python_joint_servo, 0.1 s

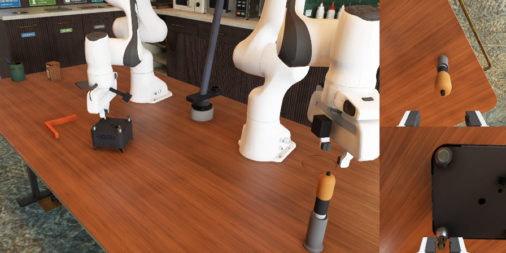R joints 34 9 2 147 -1 23 88, 420 -92 869, 0 0 -100, 77 63 0, 16. L joints -5 -14 -48 141 -14 49 -75, 332 728 1018, 0 0 -100, 53 85 0, 54. Camera 975 980 1368, -61 -66 -43, -74 67 1
right.servo_j([0.600, 0.153, 0.038, 2.574, -0.024, 0.408, 1.542])
right.gripper.move(0.016)
left.servo_j([-0.089, -0.252, -0.840, 2.464, -0.245, 0.856, -1.313])
left.gripper.move(0.054)

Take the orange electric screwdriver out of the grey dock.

right.servo_j([0.600, 0.153, 0.037, 2.574, -0.024, 0.408, 1.545])
